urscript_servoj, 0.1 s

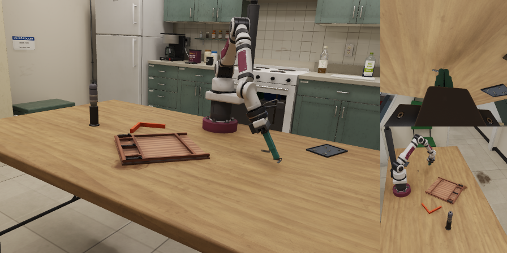R joints -37 48 97 45 38 58, 321 380 46, -9 49 -87, -98 -21 -2, 1. Camera 1334 662 406, -82 -51 -26, -54 84 5
servoj([-0.6493, 0.8389, 1.6896, 0.7940, 0.6655, 1.0179])
rq_move(253)

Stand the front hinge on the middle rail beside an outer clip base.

servoj([-0.5484, 0.7915, 1.6853, 0.5733, 0.8978, 0.7819])
rq_move(255)
